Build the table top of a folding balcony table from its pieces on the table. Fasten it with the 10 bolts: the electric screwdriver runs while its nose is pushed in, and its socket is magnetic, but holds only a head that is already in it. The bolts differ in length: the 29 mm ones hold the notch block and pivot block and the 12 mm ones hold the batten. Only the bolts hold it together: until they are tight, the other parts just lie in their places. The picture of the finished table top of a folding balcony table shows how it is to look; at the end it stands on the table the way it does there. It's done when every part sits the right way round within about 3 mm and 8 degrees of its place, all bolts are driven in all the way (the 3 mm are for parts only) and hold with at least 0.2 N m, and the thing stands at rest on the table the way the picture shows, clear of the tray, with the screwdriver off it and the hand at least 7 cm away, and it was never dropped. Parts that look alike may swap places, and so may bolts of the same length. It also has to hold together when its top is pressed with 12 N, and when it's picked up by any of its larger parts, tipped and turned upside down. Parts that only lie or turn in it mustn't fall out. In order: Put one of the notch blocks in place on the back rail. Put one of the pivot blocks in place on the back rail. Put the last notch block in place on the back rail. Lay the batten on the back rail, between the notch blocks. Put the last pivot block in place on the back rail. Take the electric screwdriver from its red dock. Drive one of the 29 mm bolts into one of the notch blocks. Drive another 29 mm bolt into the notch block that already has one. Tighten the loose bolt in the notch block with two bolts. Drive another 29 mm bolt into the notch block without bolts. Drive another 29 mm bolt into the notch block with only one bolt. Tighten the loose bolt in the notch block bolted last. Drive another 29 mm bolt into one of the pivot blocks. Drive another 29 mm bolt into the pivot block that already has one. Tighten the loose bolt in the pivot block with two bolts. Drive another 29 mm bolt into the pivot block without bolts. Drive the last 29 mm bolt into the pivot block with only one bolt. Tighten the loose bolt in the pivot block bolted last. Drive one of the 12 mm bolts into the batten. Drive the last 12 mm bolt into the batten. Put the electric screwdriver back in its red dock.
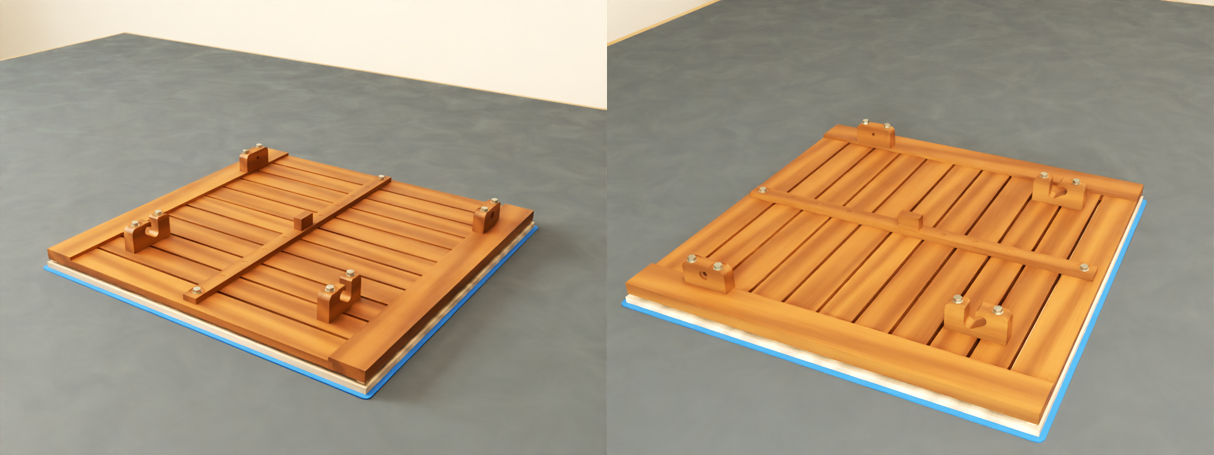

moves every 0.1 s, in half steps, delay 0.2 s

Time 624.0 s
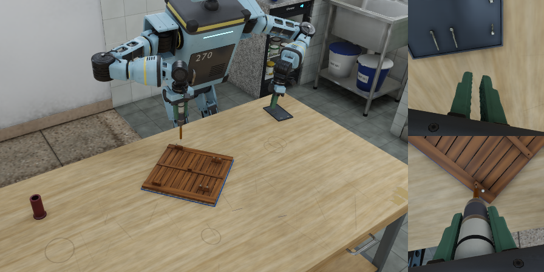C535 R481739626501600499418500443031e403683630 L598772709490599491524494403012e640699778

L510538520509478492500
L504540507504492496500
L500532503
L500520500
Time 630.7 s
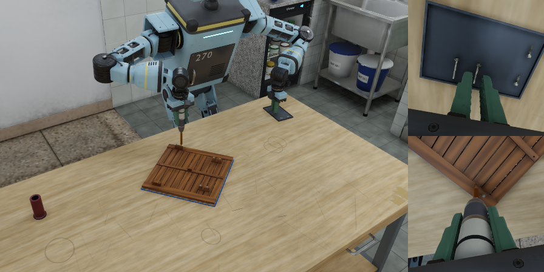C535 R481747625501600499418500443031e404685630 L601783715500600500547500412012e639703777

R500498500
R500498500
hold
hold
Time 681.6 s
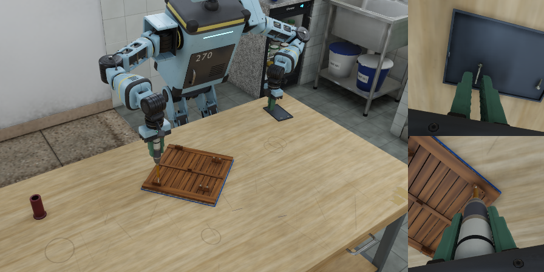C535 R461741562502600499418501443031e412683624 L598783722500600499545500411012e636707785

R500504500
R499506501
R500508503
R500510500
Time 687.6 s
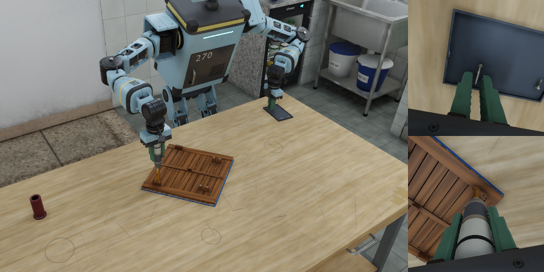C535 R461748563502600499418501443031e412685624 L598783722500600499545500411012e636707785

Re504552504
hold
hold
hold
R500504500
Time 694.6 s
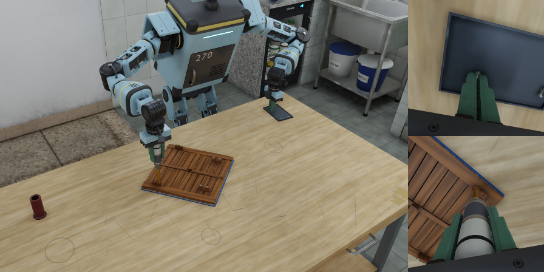C535 R461748563502600498418501443031e412691625 L599787722500600499545500411002e635708786

R499488501
hold
R500498500
hold
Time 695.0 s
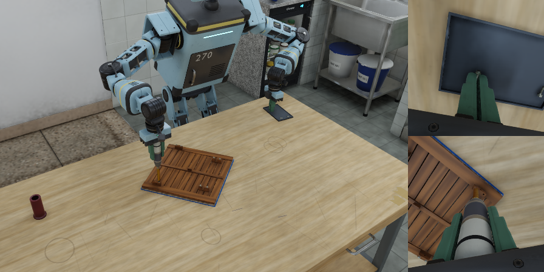C535 R461746563502600498418501443031e412691625 L599787722500600499545500411002e635708786

hold
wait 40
R501492501 L500494500
R503482500 L499482501
R505470503 L497470497499506501500
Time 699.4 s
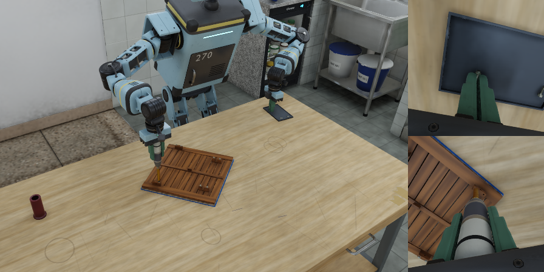C535 R461746563502600498418501443031e412690625 L599786722500600499545500411002e635708786

R514458509 L492460485494518505500
R526456520 L485460468488534511500
R539464535 L477470451481550517500
R552472550 L469478439473562521500
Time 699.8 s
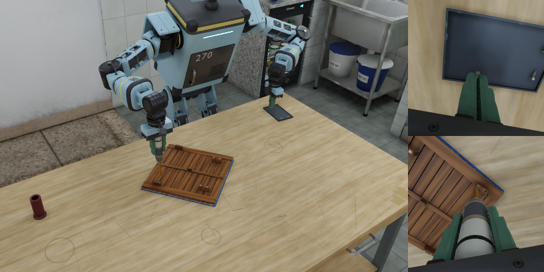C535 R464738565502600498418501443031e412689625 L597779718495600495533497406002e636705786

R563476556 L465480434468568521500
R567478560 L463482431462570518500
R567480560 L463484431460568515500e504504478
R567480560 L463482431454568512500
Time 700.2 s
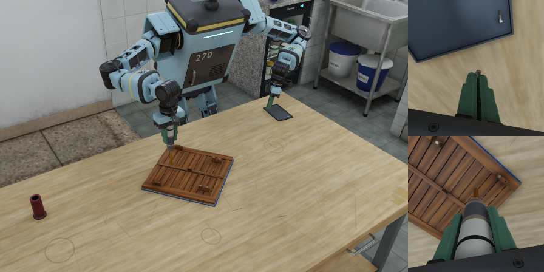C535 R477733577502600498418500443031e414689624 L590774704475595480486476404002e637706782

R569480559 L464480433450566510500
R569480559 L466480432447562507500
R569478559 L466480432445558504500
R568480558e546498480 L464478433442556501500
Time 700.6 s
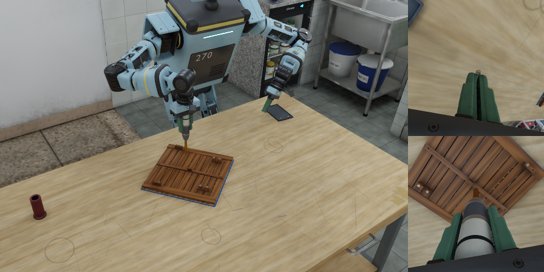C535 R493728591502600498418500443031e420690620 L581770687453580464445441441002e637708777

R565482555501500501500 L467478436439552498500
R565482555e553492482 L468480435436548498500
R566480556e552480483 L470482436435544496500
R568480558e552468483 L470482436432540493500e470558476
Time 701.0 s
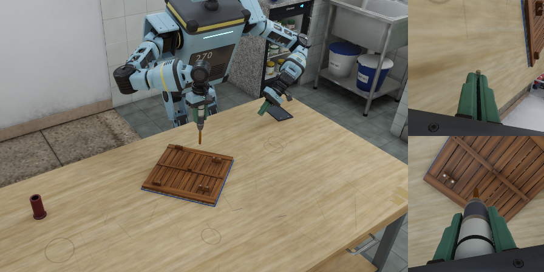C535 R506725602501600498418500443031e431689616 L574766675439564454432427489002e635714770

R563482556 L468484437431536492500e459574478
R564480553e560478486 L468482437430532490500e445582477
R565480552e563468489 L465478434426528489500
R568482555 L463478434423524489500
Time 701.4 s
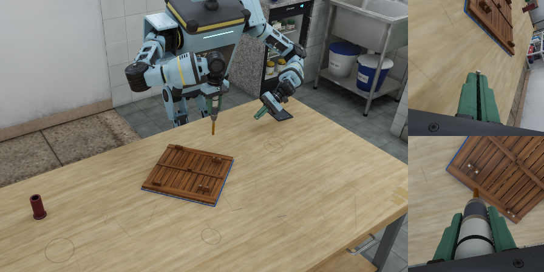C535 R520721614501600498418500443031e444684613 L568761661427542445433440543002e627728765

R565484557 L463478434423520486500
R565482560e571470501 L462478437426514486500
R563484559e568460504 L461486444440510490500
R559486554 L459492451458506492500
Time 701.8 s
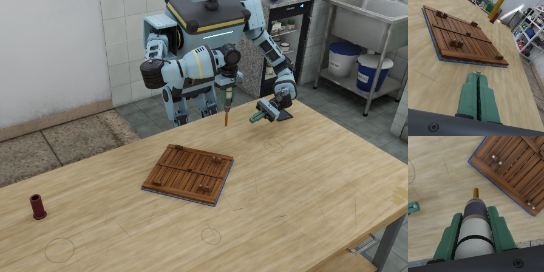C535 R536717628501600498418500443031e459678612 L558756645421514441439486578002e612743756

R553496547 L458498459476502494500
R546502537 L462496467
R533506524 L472498477497500500500
R518506514 L481498488
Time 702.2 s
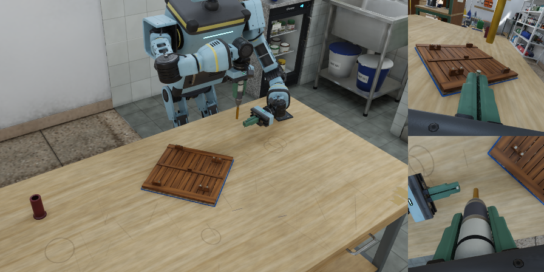C535 R546717637501600499418500443031e473675614 L551756637420507441440500580002e602748747

R507502505
hold
hold
hold
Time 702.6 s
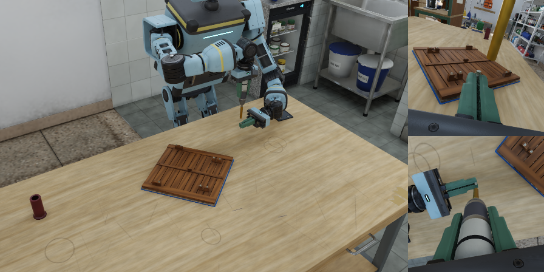C535 R548718638501600499418500443031e476676614 L548755636420506441440500580002e601748745

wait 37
R500504497
R500508494
R502510493
R503510495
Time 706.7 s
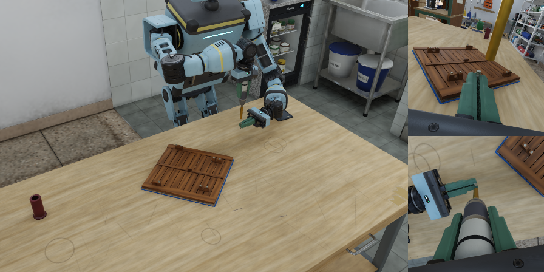C535 R548719638501600499418500443031e475676614 L548755636420506441440500580002e601748745

R504508496
R503508497
R503508495
R503508495
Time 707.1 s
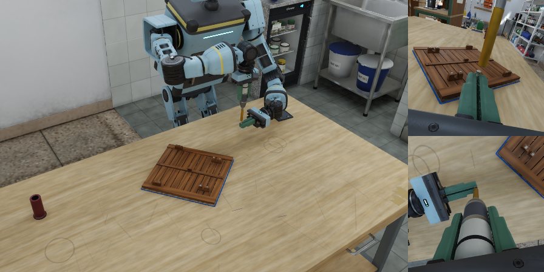C535 R549721637501600499418500443031e476678614 L548755636420506441440500580002e601748745

R503506497
hold
R501498501
hold
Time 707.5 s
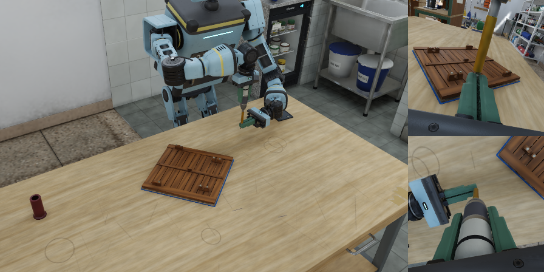C535 R550723636501600499418500443031e476678614 L548755636420506441440500580002e601748745

R500498503
R497498503
R496498501
hold
R496500498
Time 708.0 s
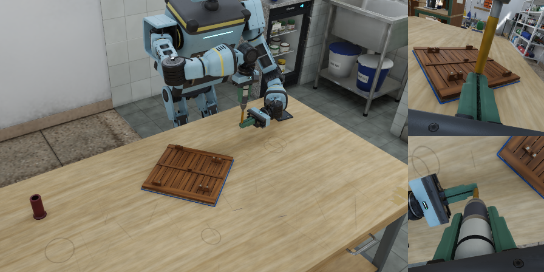C535 R549723636501600499418500443031e476678614 L549755636420506441440500580002e601748745

R497500497
R502500496
hold
R504500502
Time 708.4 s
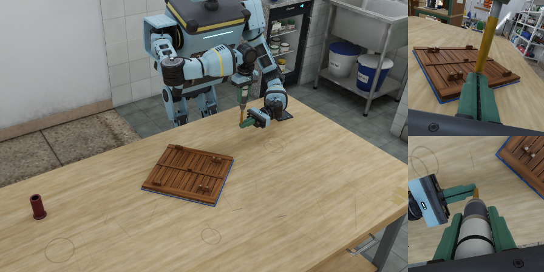C535 R549723636501600499418500443031e475679614 L548755636420506441440500580002e601748745

hold
R501500504
R498500504
R498502504
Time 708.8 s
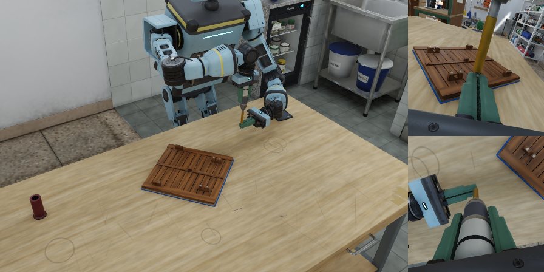C535 R549723636501600498418500443031e476679614 L548756636420506441441500580002e601748745

R497502503
R497502500
R497502497
R499502496
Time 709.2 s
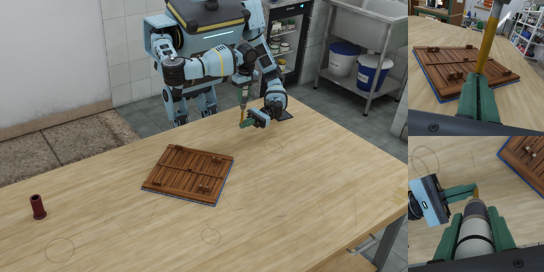C535 R549723637501600498418500443031e475679614 L548756636420507441441500580002e601748745

R500502497
R501504499
R503506500
R503508503
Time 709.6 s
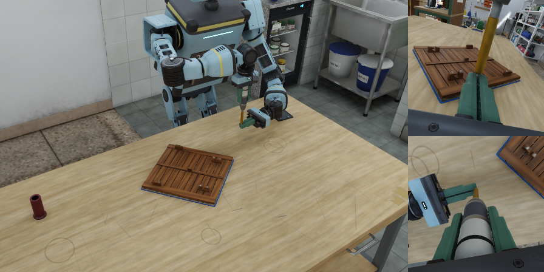C535 R549723636501600499418500443031e475679614 L549756636420507441440500580002e601748745

R503508503
R501510501
R501510501
hold
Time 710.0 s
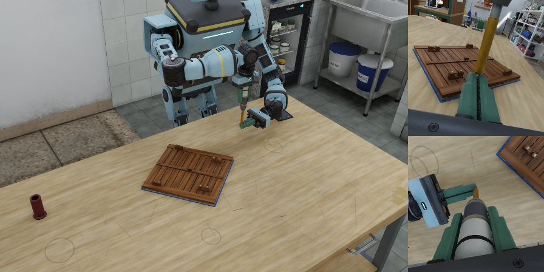C535 R549724636500600499418499443031e476679614 L549756636420507440440500580000e601748745

R501504501
R500500500
R500498500
hold
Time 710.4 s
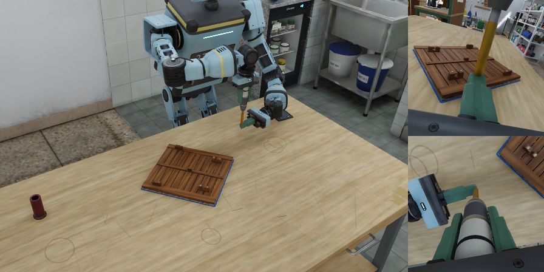C535 R549724637500600499418499443031e476679614 L549756636420507440440500580000e601748745

hold
hold
R501500501
hold
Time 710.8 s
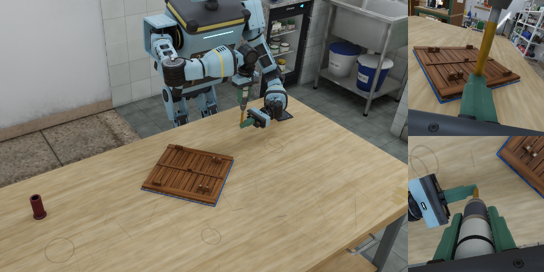C535 R549724637500600499418500443031e476679614 L549756636420507441440500580000e601748745

hold
hold
hold
hold
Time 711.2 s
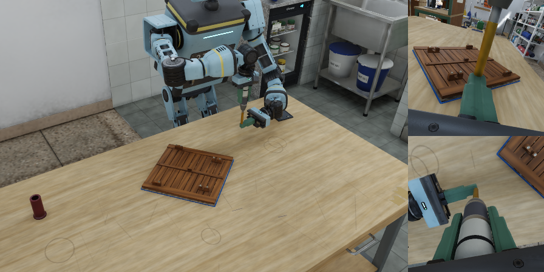C535 R549724637501600499418500443031e476679614 L549756636420507441440500580000e601748745

hold
hold
hold
hold
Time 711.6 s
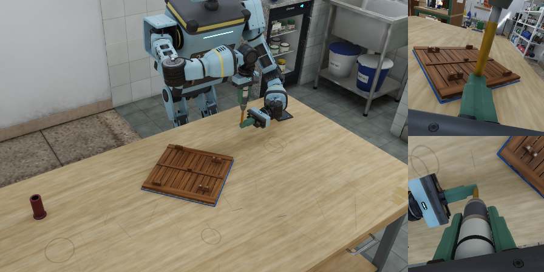C535 R549724637501600499418500443031e476679614 L549756636420507441440500580000e601748745

hold
hold
hold
hold
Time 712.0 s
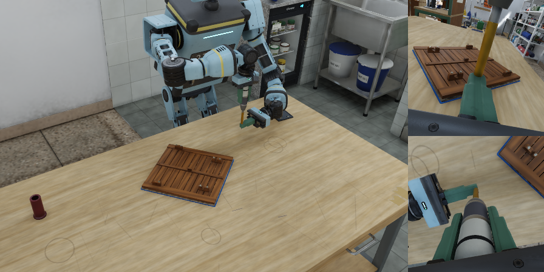C535 R550724637501600499418500443031e476679614 L549756636420507441440500580000e601748745

hold
hold
hold
hold
hold
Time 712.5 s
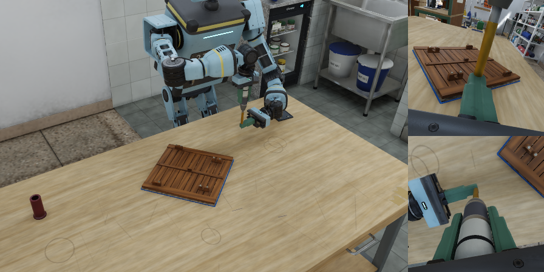C535 R550724637501600499418500443031e476679614 L548756636420506441440500580000e601748745

hold
hold
hold
hold
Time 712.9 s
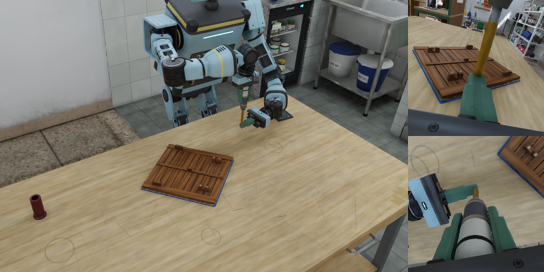C535 R550724637501600499418500443031e476679614 L548756636420507441440500580000e601748745

hold
hold
hold
hold
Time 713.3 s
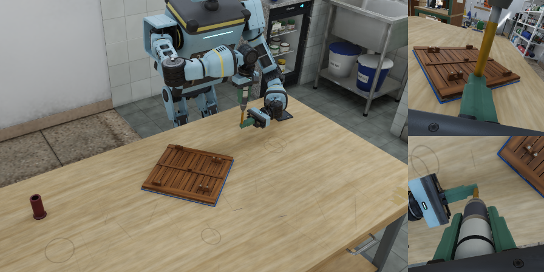C535 R550724637501600499418500443031e476679614 L549756636420507441440500580000e601748745

hold
hold
hold
hold
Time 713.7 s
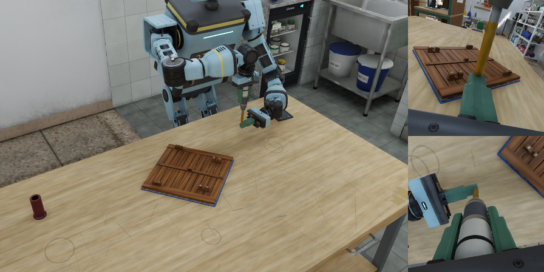C535 R550724637501600499418500443031e476679614 L548756636420507441440500580000e601748745

R500502500500500500500 L500500500500500500514
L500500500500500500512
hold
hold
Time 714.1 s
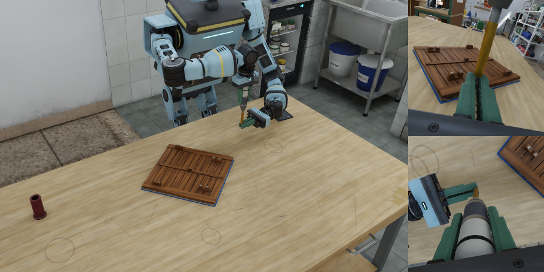C535 R549724637500600499418500443031e476680614 L549756636420507441440500580014e601748745

L503502503
L509502508
L520502514
L539498529
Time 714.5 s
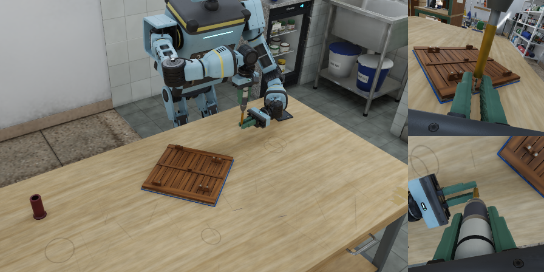C535 R549724637501600499418500443031e476680614 L549756636420507441440500580012e601748746

R500496500 L556498544502500496500
R497494497 L568498558506500489500
R489494494 L573504566511500479500
R473494481 L572514575517502468500
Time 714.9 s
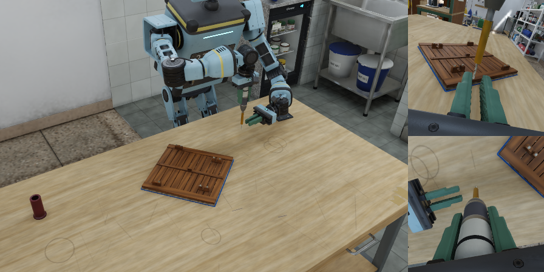C535 R549724636501600499418500443031e476679614 L563755647421513441440501580012e609745755

R455496468 L574524579525502459500
R433498452 L575528581528502453500
R421500442e410496492 L576530582530504452500
R416502436 L579530582531506451500
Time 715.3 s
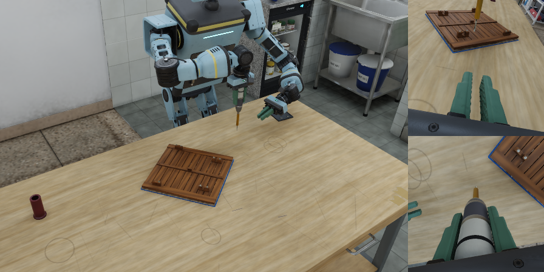C535 R538724628501600499418500443031e465680612 L579761664430547447442505581012e625731768

R417504435 L579528582531506451500
R418508439 L578530584531504451500
R418504442 L578526584531506451500
R417504443 L578524584531506451500
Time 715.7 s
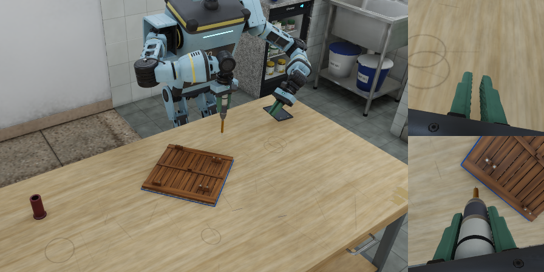C535 R522725616501600499418500443031e445680613 L594766680449577461446506584012e633716777

R415502441 L580524584534506451500
R418504439 L582524582535506452500
R419508436 L578524578532506455500
R421510436e442496522 L563526567526506463500
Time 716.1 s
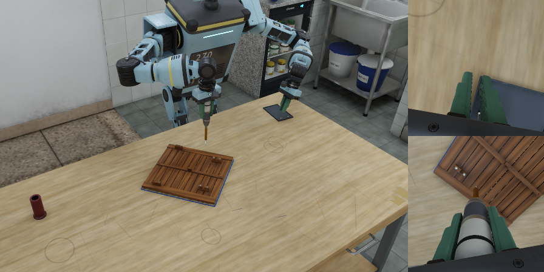C535 R504726603501600499418500443031e428681617 L611771698479597484451504587012e636707782

R421510436 L544532552520506474500
R420508440 L524540532514504485500
R418506442 L511540515
R421508439 L503532506501500499500
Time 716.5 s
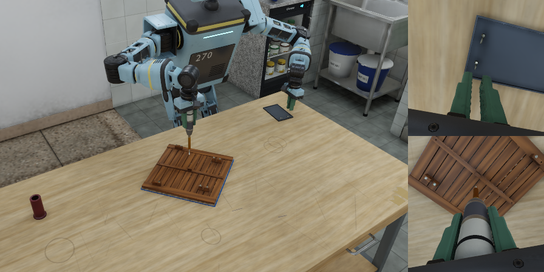C535 R487728589501600499418501443031e416681622 L621778710500600499455500589012e636707784

R421508436 L503522503
R423504438
R424506442
R431512449
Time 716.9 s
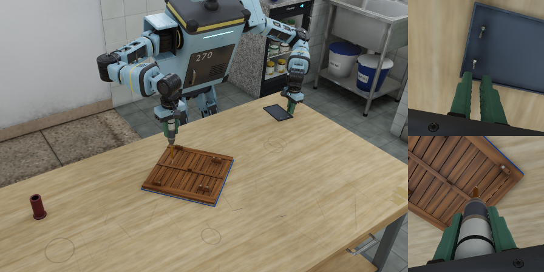C535 R470730575501600499418501443031e409681626 L622783711500600500455500589012e636708784

R441520459
R461528471
R478530485e500500500
R493524495501500501500
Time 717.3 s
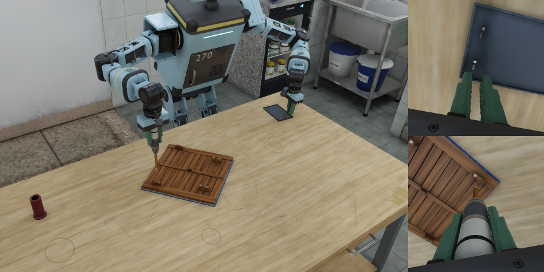C535 R457735566501600499418501443031e407682627 L622783710500600500455500589012e636708784

R500512500
R500508503
hold
R500498500
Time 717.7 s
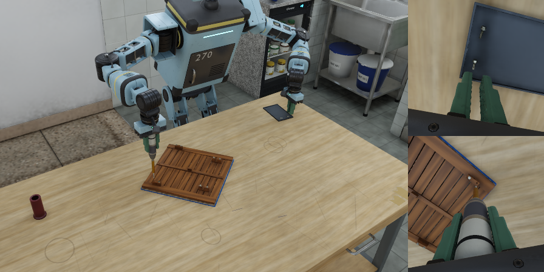C535 R456739565501600500418500443031e408682627 L622783710500600500455500589012e635708784

hold
hold
hold
hold
